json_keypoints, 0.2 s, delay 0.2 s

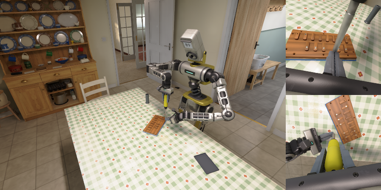R 401 28 280, 1 0 -100, 30 -95 1, 32. L 393 38 89, 26 -82 -51, -95 -31 1, 1. Base. Camera 1137 885 936, -46 -76 -47, -84 54 -5
{"right": {"points": [399.9, 28.2, 400.4, 393.4, 52.7, 280.3, 409.1, 2.9, 280.6]}, "left": {"points": [361.9, 136.5, 150.7, 383.4, 35.0, 89.4, 403.2, 41.5, 89.2]}, "base": [0.0, 0.0, 0.000]}

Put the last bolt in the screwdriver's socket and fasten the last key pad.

{"right": {"points": [399.5, 26.9, 400.4, 397.1, 36.6, 280.4, 404.4, 18.0, 280.4]}, "left": {"points": [361.5, 136.5, 150.5, 383.5, 35.3, 89.1, 402.5, 41.5, 88.9]}, "base": [-0.1, 0.0, 0.000]}
